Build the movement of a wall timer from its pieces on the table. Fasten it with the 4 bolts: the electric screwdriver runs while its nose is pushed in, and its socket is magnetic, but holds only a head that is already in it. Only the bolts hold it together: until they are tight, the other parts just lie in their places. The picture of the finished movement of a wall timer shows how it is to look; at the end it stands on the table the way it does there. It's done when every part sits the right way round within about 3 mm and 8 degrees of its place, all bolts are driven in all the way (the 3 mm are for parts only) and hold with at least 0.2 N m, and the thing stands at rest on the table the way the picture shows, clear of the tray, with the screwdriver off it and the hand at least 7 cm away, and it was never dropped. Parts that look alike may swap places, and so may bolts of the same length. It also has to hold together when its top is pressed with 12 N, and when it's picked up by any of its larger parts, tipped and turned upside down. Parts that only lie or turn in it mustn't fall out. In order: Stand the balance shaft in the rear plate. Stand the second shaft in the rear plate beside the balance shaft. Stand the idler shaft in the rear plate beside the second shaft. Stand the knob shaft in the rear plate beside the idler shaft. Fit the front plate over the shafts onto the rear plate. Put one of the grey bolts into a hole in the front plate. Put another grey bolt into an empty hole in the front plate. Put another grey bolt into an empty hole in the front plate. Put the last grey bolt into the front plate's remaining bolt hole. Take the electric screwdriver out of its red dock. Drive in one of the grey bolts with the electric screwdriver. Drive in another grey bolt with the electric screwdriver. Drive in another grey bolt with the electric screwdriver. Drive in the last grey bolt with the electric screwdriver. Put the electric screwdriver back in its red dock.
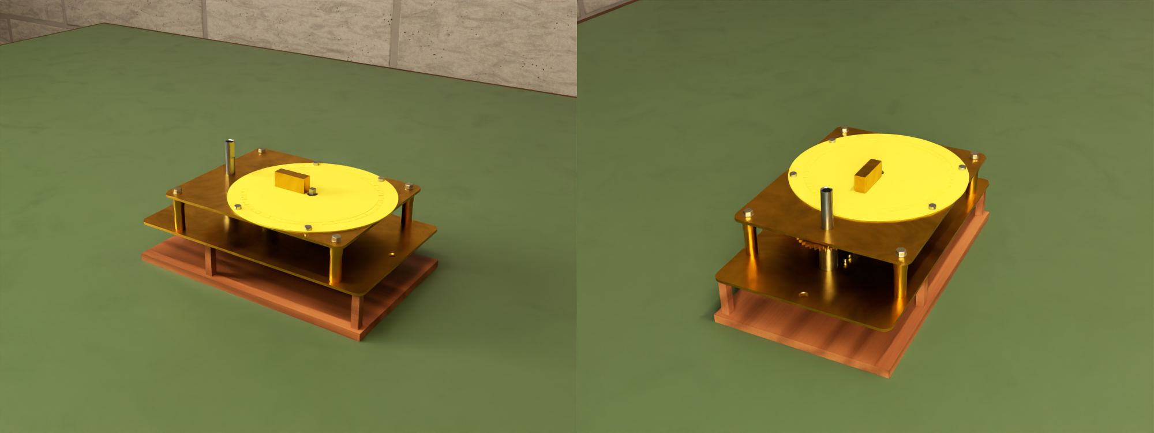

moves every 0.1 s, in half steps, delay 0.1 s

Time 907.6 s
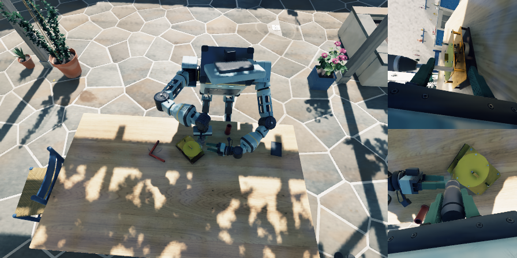C560 R511798407502600500400502498034e448757452 L520836412405517527516599495066e627815449

hold
hold
hold
hold
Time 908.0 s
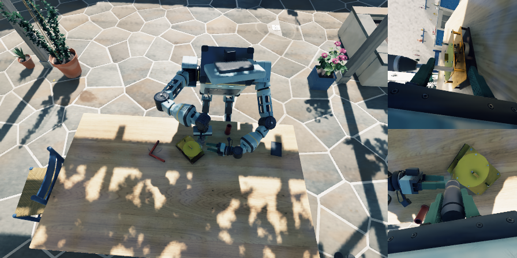C560 R511798407502600500400502498034e448757452 L520836412405517527516599495066e627815449

hold
hold
hold
hold
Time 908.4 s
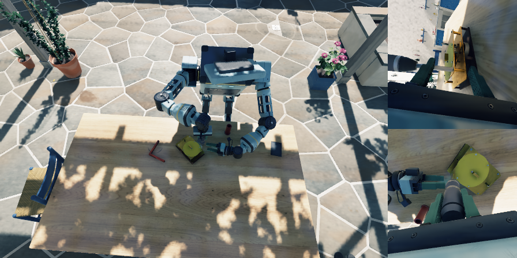C560 R511798407502600500400502498034e448757452 L520836412405517527516599495066e627815449

hold
hold
hold
hold
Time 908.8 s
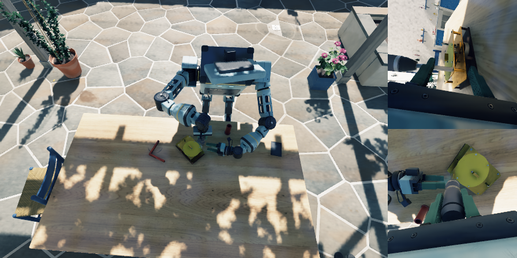C560 R511798407502600500400502498034e448757452 L520836412405517527516599495066e627815449

hold
hold
hold
hold
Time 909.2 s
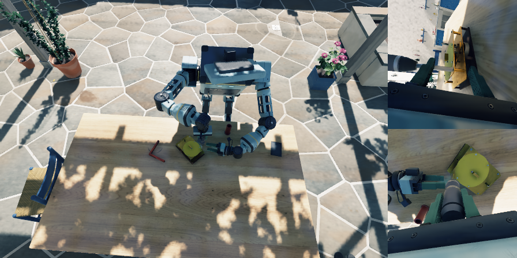C560 R511798407502600500400502498034e448757452 L520836412405517527516599495066e627815449

R500510500
R498508501
R498504501
R500504500
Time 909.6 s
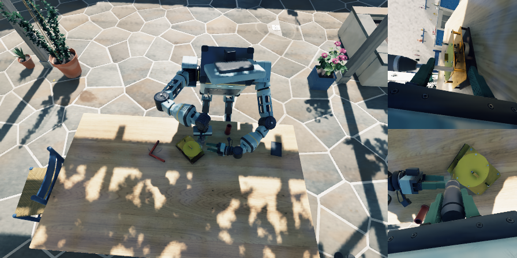C560 R511798407502600500400502498034e448757452 L520836412405517527516599495066e627815449

R498502501
R498502501
R498500501
R499500503
